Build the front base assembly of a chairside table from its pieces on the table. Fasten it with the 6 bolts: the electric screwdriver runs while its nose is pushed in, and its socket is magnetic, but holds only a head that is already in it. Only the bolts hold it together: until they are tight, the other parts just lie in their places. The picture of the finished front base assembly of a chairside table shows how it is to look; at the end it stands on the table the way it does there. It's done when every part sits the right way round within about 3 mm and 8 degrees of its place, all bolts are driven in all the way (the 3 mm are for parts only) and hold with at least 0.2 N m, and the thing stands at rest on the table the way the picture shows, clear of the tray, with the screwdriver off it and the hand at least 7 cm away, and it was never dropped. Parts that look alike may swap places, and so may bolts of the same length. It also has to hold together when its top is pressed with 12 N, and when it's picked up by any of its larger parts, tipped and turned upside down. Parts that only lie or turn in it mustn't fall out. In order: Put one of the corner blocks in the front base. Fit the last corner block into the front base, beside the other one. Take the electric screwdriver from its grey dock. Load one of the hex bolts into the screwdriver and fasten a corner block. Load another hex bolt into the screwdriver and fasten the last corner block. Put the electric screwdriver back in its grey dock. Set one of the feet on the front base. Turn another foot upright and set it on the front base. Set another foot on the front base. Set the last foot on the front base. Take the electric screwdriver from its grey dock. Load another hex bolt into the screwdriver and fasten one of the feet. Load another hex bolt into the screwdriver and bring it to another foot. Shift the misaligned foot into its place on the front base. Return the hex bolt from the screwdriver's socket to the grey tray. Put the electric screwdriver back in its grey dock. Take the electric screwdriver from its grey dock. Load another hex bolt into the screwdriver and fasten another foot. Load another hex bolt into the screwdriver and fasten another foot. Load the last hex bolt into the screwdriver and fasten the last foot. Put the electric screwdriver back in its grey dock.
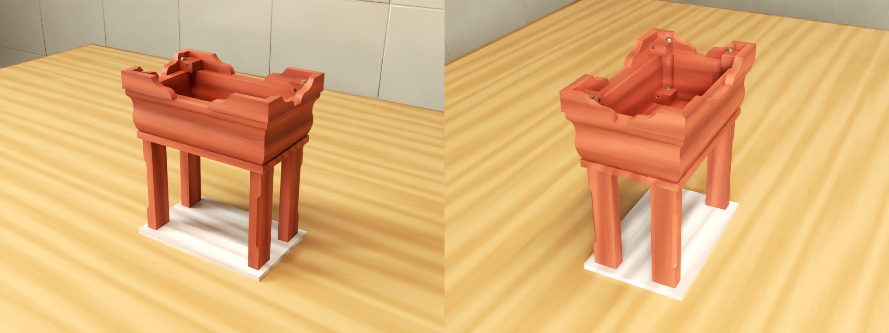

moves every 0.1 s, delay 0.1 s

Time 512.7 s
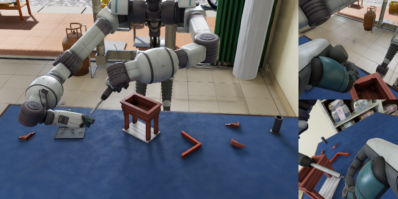C533 R430705525544555571584502446000t526551633i528567635m509556579e393680608 L467695564534587535575497434000t547423628i530449581m508450581e563644576

hold
Lm500493491
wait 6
Lm499493491
hold
hold
hold
Lm500493491
R501500501501499500500
R501499501502498500500t500510492
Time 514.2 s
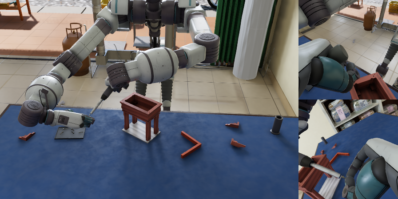C533 R430705525544555571584502446000t526551633i528567635m509556579e393680608 L467695564534587535575497434000t547423628i530449581m507450581e563644576

R502499501503497501500
R501498501
R501499501 Li500493490
R500499501
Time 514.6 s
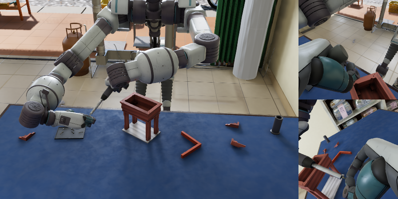C533 R431705525542553574586504449000t525551633i528567635m509556579e395679607 L467695564534587535575497434000t547423628i530449581m507450581e563644576

R501500502
R501499502
Lm501493491
R501499501 Li501493490
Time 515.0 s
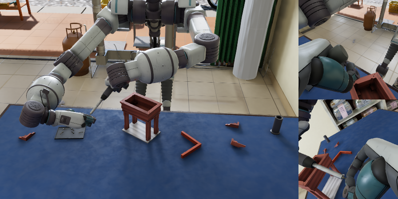C533 R431704526542553574586504449000t525551633i528567635m509556579e394679607 L467695564534587534575497434000t547423628i529449581m507450581e563644576

R502501501
hold
R501500501499500501500t502510493
R501499501496501504500
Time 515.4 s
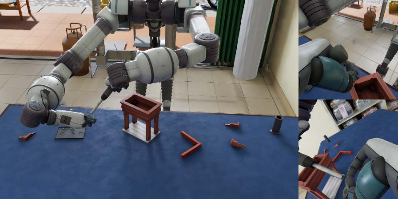C533 R431705526541553574586504449000t524551633i528567635m509556579e394680608 L467695564534587534575497434000t547423628i530449581m508450581e563644576

R500498501493503507500e481500513 Li501494490
R500497501492504509500 Lm500493491
R499497502492504509500
R500498502492503509500
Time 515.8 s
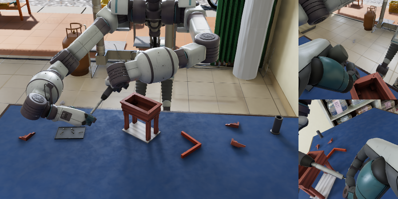C533 R431704526537565566583509445000t524551633i528567635m509556579e387680613 L467695564534587534575497434000t547423628i530449581m508450581e563643576

R499497501492503509500 Li501493491
R499496500493503508500
R500497501494503506500
R499498501496502504500
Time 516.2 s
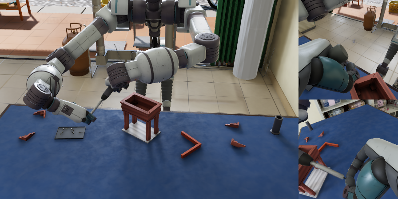C533 R431704526532575558579513440000t524551633i528567635m509556579e381679617 L467695564534587534575497434000t547423628i530449581m508450581e563643576

R499498500498501502500 Lm499493491
hold
hold
hold
